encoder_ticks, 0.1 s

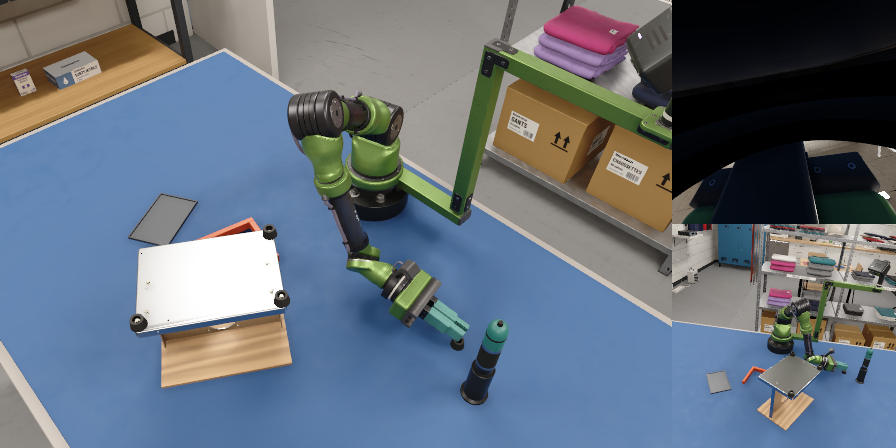R joints -16 51 23 132 94 70 -28, 181 383 44, -17 96 -24, -98 -18 -1, 6. Camera 737 625 913, -49 -49 -72, -72 70 1
1871,2628,2312,3549,3119,2849,1733,6

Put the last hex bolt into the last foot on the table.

1875,2632,2315,3548,3120,2845,1733,0
